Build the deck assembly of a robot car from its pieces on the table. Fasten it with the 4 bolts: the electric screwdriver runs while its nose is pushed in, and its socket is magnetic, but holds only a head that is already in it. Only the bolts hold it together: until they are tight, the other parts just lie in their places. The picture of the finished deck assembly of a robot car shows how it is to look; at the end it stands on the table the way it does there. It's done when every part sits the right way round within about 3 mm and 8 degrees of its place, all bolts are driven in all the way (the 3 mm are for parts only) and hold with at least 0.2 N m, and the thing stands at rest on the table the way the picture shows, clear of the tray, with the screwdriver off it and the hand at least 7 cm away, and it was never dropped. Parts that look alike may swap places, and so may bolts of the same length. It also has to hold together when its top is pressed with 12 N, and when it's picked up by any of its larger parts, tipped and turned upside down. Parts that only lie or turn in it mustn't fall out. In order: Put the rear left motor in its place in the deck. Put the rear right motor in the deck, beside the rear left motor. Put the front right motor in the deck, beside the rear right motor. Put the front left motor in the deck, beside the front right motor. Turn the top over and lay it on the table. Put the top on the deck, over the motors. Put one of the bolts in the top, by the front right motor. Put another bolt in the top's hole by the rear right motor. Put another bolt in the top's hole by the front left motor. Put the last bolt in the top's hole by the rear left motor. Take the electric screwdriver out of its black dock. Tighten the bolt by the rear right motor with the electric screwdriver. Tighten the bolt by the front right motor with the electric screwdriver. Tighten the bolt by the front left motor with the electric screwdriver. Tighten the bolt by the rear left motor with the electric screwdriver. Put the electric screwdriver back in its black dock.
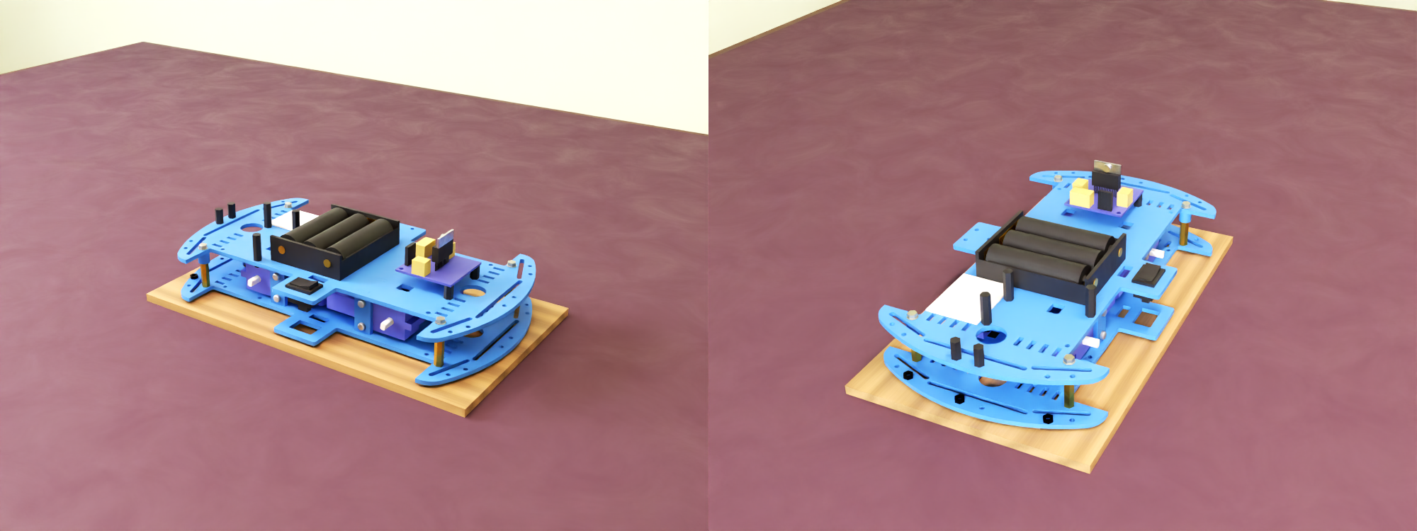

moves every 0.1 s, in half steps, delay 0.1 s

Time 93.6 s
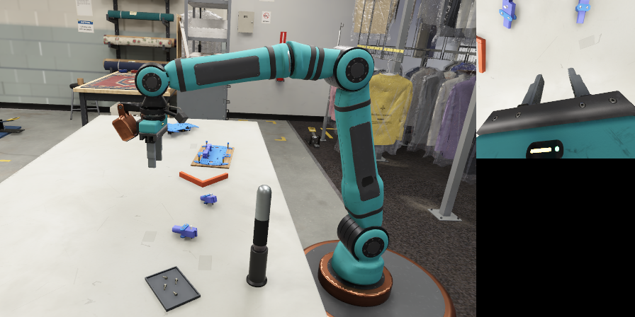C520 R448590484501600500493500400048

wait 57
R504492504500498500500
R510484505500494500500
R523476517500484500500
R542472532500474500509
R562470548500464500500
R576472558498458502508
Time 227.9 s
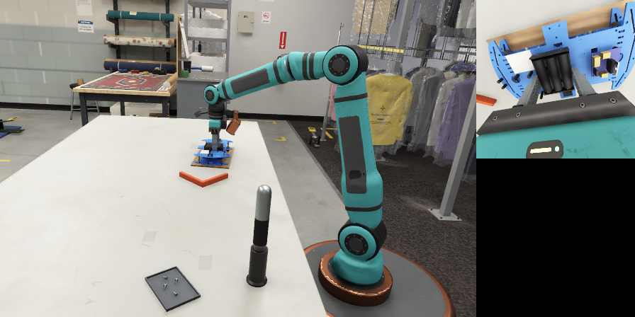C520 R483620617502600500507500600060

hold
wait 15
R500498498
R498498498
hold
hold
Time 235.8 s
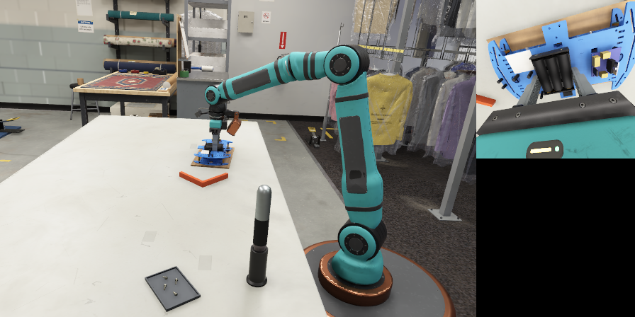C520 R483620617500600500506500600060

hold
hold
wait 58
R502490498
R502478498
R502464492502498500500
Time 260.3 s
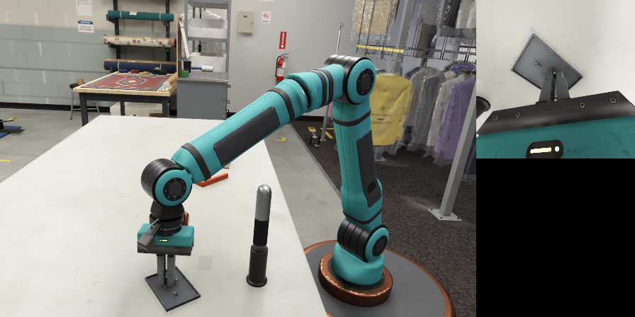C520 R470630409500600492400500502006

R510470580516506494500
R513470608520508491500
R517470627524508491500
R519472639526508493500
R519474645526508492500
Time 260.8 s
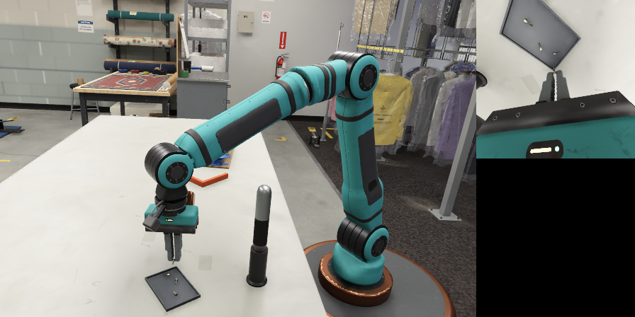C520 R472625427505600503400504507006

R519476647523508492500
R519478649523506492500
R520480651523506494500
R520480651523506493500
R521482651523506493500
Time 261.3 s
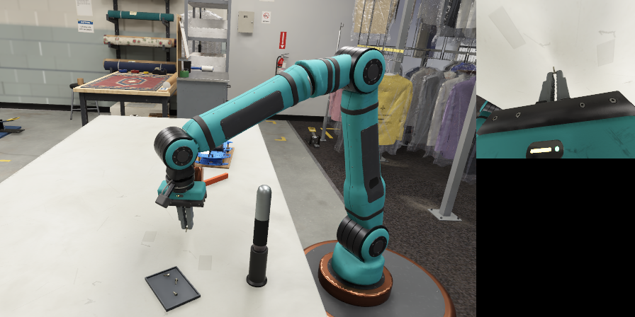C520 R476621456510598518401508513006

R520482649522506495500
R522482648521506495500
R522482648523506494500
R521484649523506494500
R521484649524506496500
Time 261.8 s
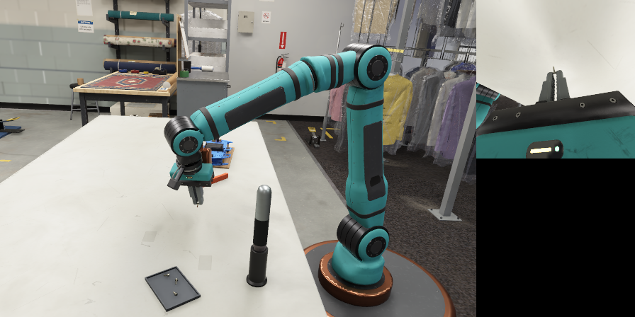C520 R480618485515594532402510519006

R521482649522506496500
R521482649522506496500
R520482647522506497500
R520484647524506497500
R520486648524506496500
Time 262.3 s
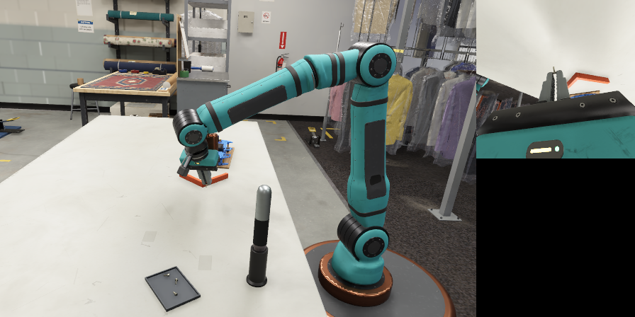C520 R483615515519588544403509524006

R518486648524506496500
R519486648524504496500
R519484648524504497500
R518484647524504497500
R519486647524504497500
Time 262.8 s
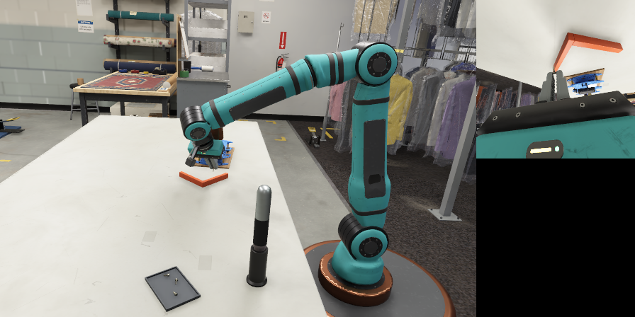C520 R487612544524580556405508529006

R519488647524504497500
R518490648525504498500
R517490648525504498500
R519492648527504497500
R517496640527504497500
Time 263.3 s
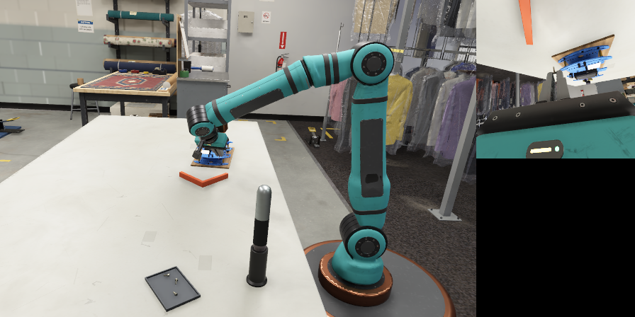C520 R490611574527570566406505534006

R518500625526504497500
R513508600521504499500
R511514573517502500500
R506516543
R504514520
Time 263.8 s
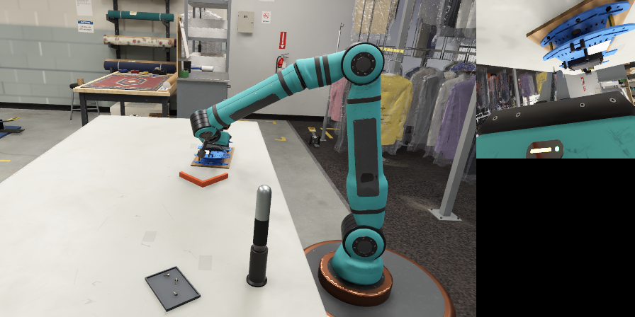C520 R493612596530559575407501537006

R502512506
R503512501
hold
hold
hold
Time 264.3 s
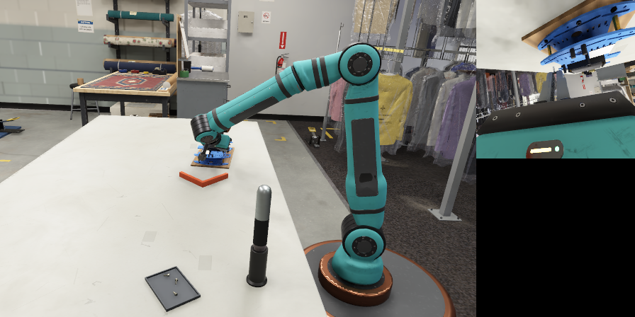C520 R493615598530558576407500537006

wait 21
R501498497
R501500497504500499500
R502504495
R502506495504500499500
R503506497
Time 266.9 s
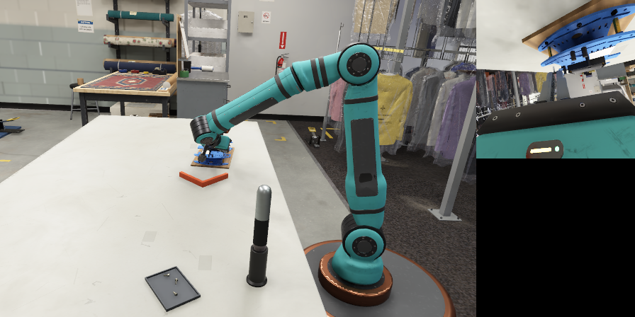C520 R493616597530557577407500537006

R501504497
R502504499
hold
R504500499
R506498498
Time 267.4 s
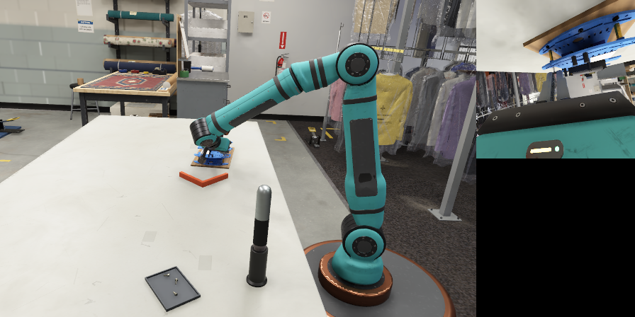C520 R493617597530556577407500537006

hold
R506498500
hold
R503500501
R501500502
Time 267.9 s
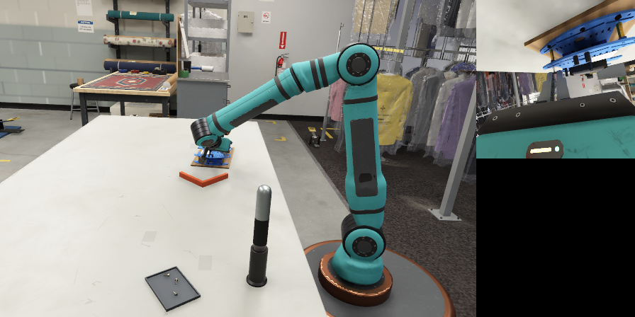C520 R494617597530556577407500536006

R499500503
R499500503502500499500
R500498500507500497500
R502496499514500497500
R501496497517500495500
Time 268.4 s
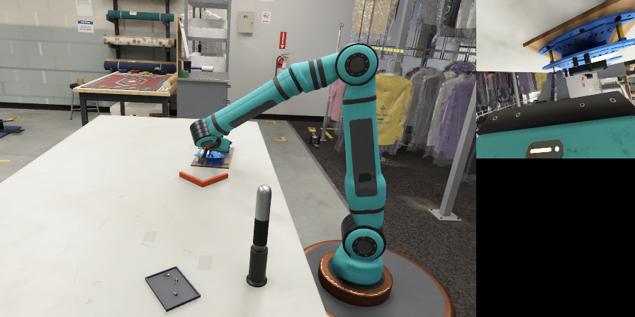C520 R493617597531554578407501537006

R503498497519500493500
R501498497
R501498497
R502498499504500499500
hold
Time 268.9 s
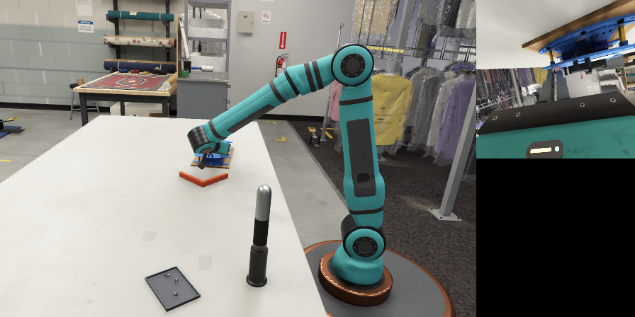C520 R493617597533546583407500537006

hold
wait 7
R501498497504500499500
R501498497509500496500
R500500496511500496500
R501502497
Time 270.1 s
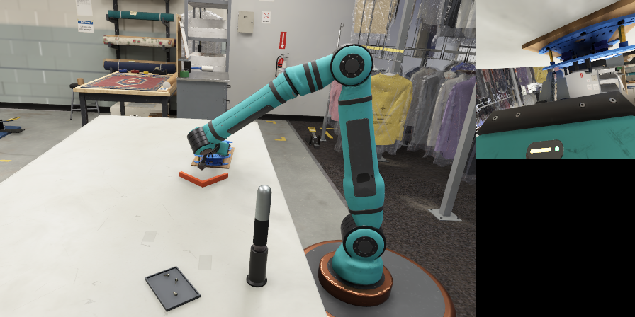C520 R493617597533544584407500537006

hold
R502498499501500502515
R502498499501500502507
hold
R502498499500500500500
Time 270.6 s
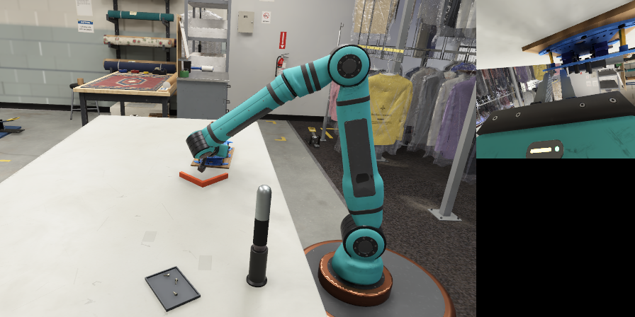C520 R493618597534541585407500537018

hold
hold
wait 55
R501490497
R502478495
R500470478494500500500
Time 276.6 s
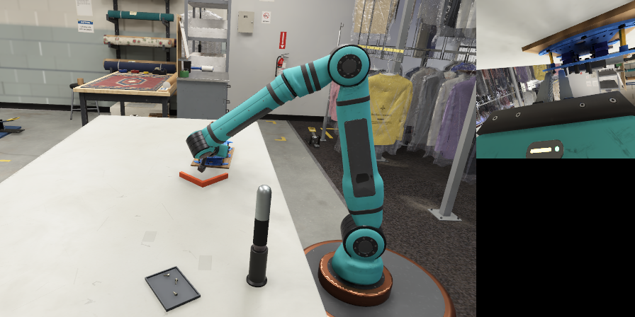C520 R493618597534541585407500537013

R499468453485498500500
R496472420478496498500
R493480389471494498500
R491486369470494499500
R490492359468494499505
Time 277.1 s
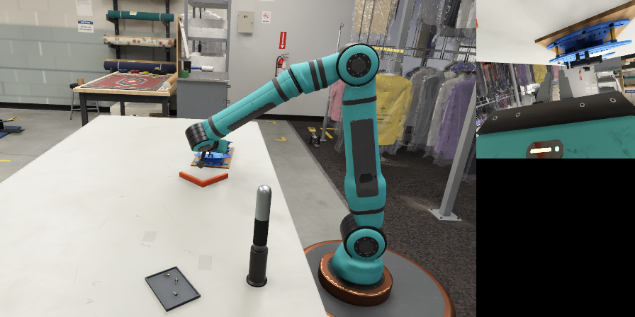C520 R492613586532549581406504535013

R489496357468494499500
R489498356468494500503
R488500354468494500500
R489502352471492501500
R489504353471492500500
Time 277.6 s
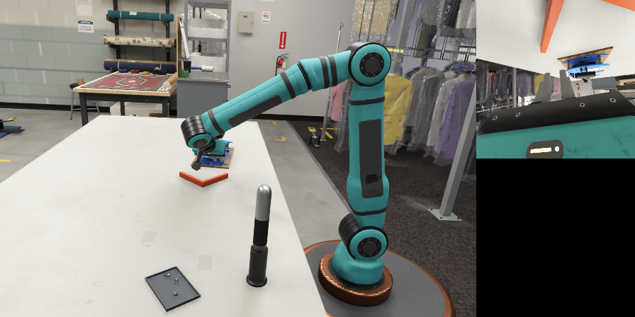C520 R490612558529565571405512529017

R488504354471492500503
R489504356471494501500
R488504357471494501500
R488504357474492502500
R488504355474492501503
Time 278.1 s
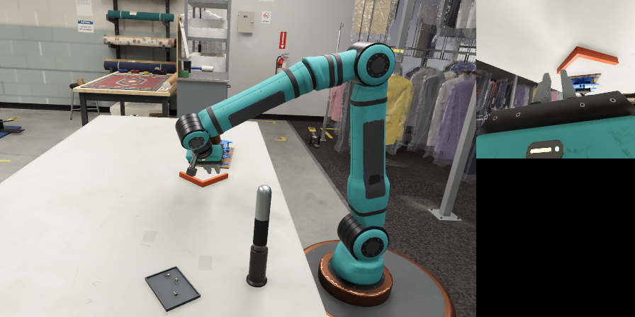C520 R487613529525577559403516521020

R490506355474492501500
R491506353472492503500
R489504354472492502500
R490506354472492504503
R489506354474490503500
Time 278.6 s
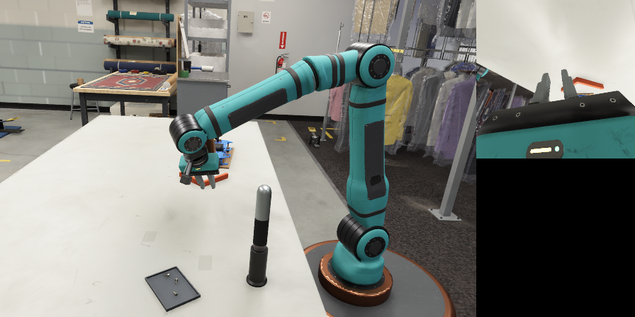C520 R484614500521586546402517512023

R487508355474490503500
R488508354474490504500
R487508352474490506503
R488508354474490505500
R487508354472490505500
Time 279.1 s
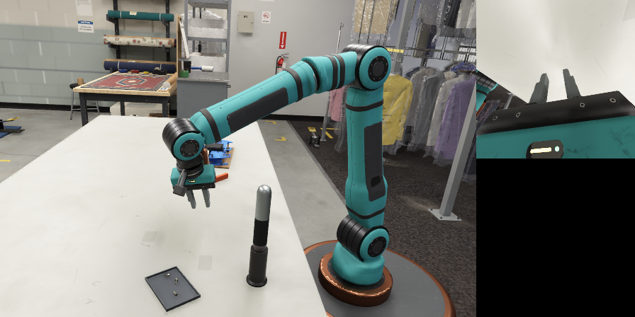C520 R482616471516593532401516502029

R488508356472490506500
R487508356472490507503
R486510355474490507500
R485510355474490506500
R485512356471488508500
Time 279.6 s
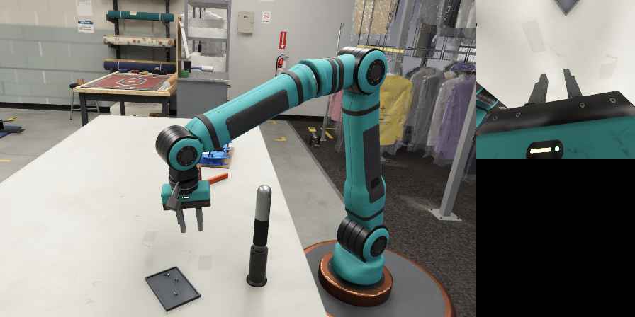C520 R479618441510598516401512492032

R488512358471488509500
R490514368473488509500
R490514382475490509500
R491516405478492509500
R494514430482494507500
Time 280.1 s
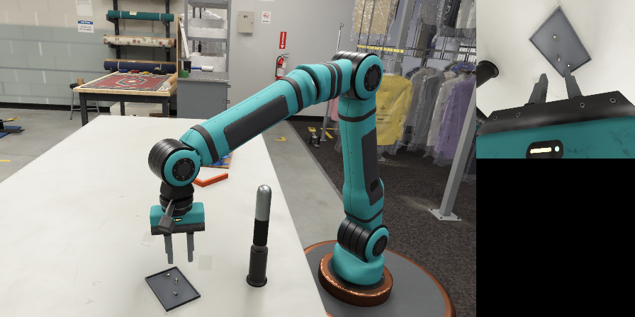C520 R476621414505600500402505482032

R495514454
R497514473493498503500
R498510487
hold
R502500500498500500500
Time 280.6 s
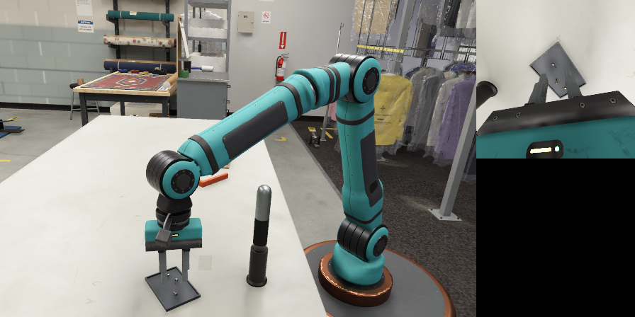C520 R475624404502600492402500480032

hold
hold
hold
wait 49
R502492502500496502500
R500484502498492502500
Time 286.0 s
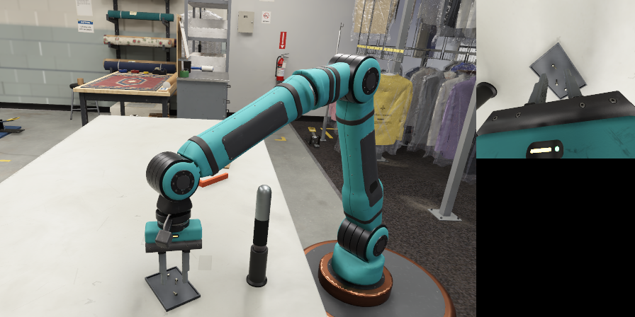C520 R475625403502600491402500479032

R502478502493482503500
R502478502489470504500
R501480502486462505500
R501484504486458506500
R501486504487456508500
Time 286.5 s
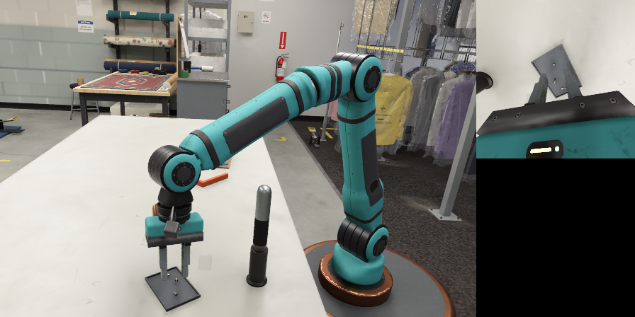C520 R475621403502599486407497463032

R500488504485456509500
R500488504487456509500
R501488505485456510500
R501488506485456512500
R501488506486456512500
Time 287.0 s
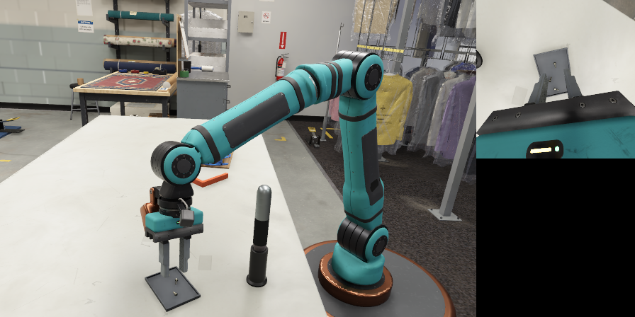C520 R475619404502597477423487437032

R500490506485456514500
R501492504485456513500
R503494506485456513500
R502492506486458514500
R502492506486458515500
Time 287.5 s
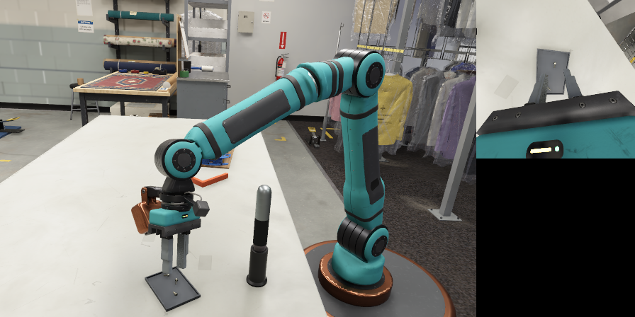C520 R475618405502595468448474419032

R501492506485458518500
R501494506485458519500
R501494506485458520500
R500494506485458518500
R499494504485460519500
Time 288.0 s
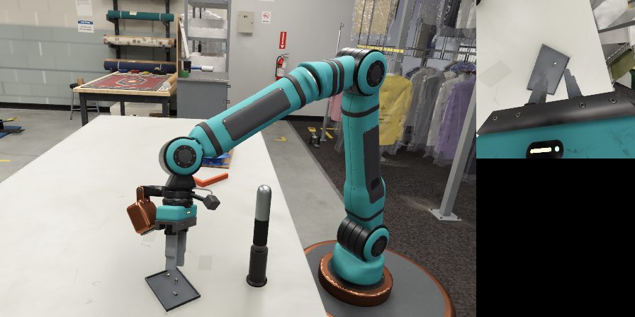C520 R475617406501591460477461411032

R501494504486460519500
R501494506485460520500
R503494508486460521500
R500494508486460524500
R502494506486462525500
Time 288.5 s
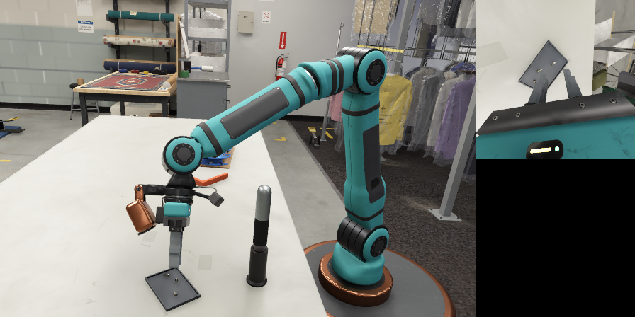C520 R475617406501587451509451413032

R501494506486462524500
R501496506486462526500
R500496506486462525500
R500496506485464527500
R501496507485464526500
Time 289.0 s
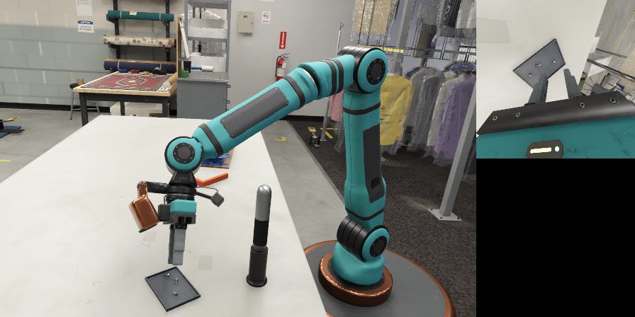C520 R475617407501583444540448424032

R500498507485464526500
R503498507485464529500
R502498507486464530500
R502498507485466530500
R501498507486466529500
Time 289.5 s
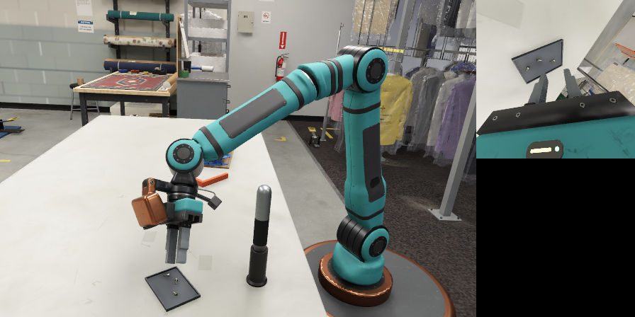C520 R475617408500577436567452443032

R499500506485466530500
R501500504485466532500
R501500506486468531500
R501500506486468534500
R501502506486470534500
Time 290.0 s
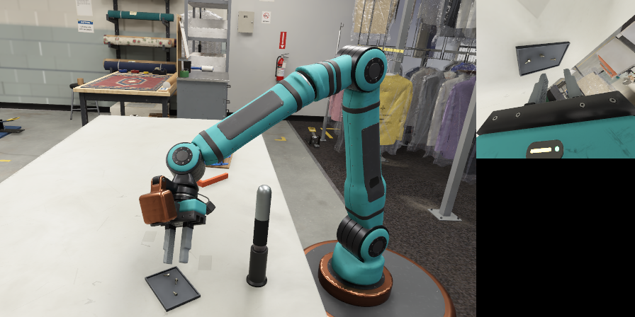C520 R475617409500570429587465465032

R500504506487470535500
R502506506487470533500
R501508506486470534500
R501510506487472535500
R501512504487476532500
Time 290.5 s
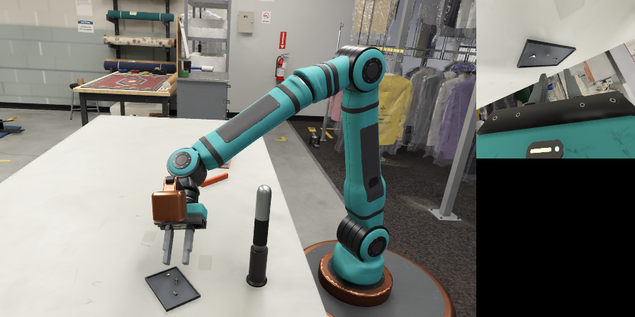C520 R475619410500564423598485488032

R500514504489480527500
R500516504493486518500
R502516504
R502510502
R502504502
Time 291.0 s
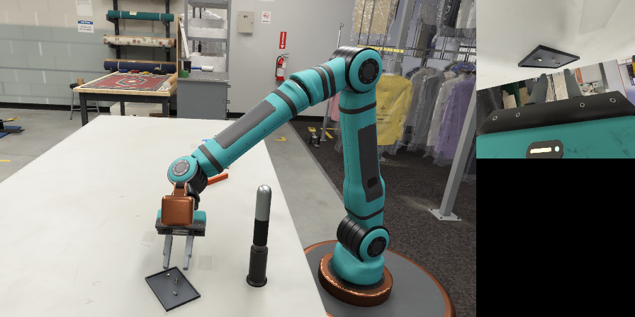C520 R475622411500559419600499500032

hold
hold
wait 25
R502498502500500500484
R502502500
R504510498500498500491
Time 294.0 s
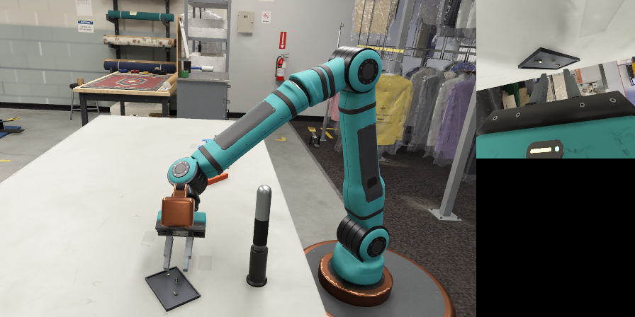C520 R475623411500559419600500500020

R504516498
R504520498498498500500
R502520500
R502518500
R502514502
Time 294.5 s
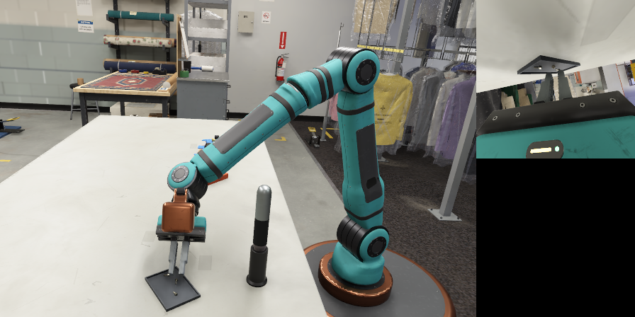C520 R475626410501559419600499501011

R502510502
R502506502
hold
hold
R502498500500500500489
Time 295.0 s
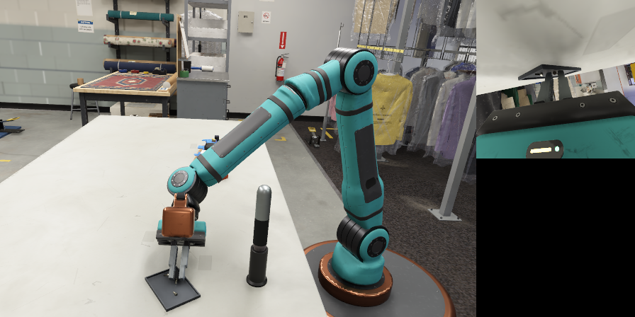C520 R475629410501559419600499501011

hold
hold
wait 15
R500496506
R500488512504500500500
R500480528506500500500
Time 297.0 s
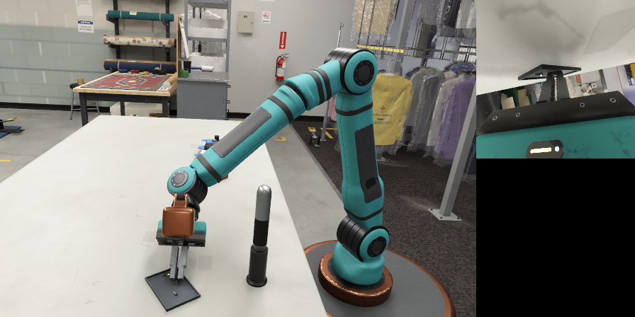C520 R475629410501559419600499501006

R500474552512500500500
R499472578518500500500
R495472606522500500500
R495472624526500500500
R493476638526500500500
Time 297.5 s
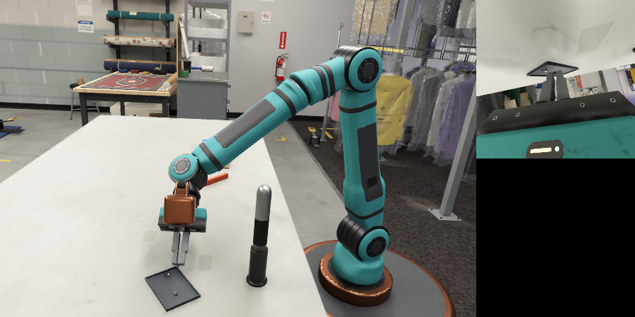C520 R475625421501565424600499501006

R493478642526500500500
R493480644526500500500
R495480644524500500500
R495482646524500500500
R497484646524500498500
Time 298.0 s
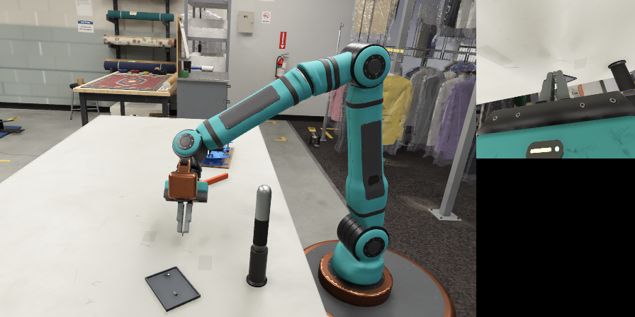C520 R473621449501577436600500501006

R497484646524500498500
R497484646524502498500
R497484646522502500500
R496486646522500500500
R496486646522500500500
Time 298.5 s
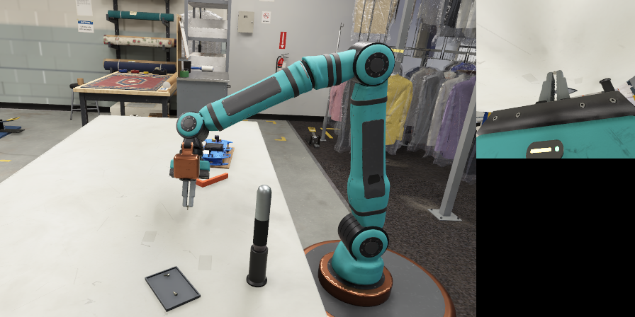C520 R472618478501586448600499500006

R494486644524500500500
R494488644524500500500
R495488644524500500500
R495490644522500500500
R495488644522500500500
